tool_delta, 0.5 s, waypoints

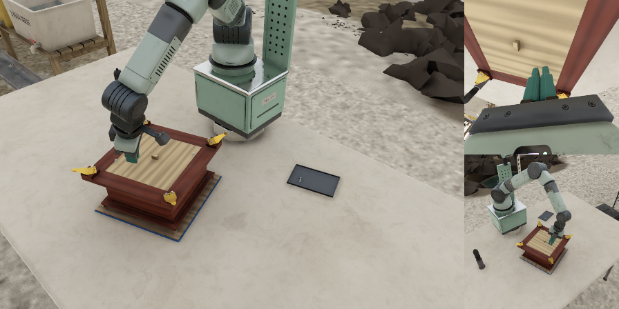R -263 634 748, -15 94 29, -11 28 -95, 6. Camera 1583, 0 64 77, 100 0 0

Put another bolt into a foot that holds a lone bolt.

R414537514478491538494
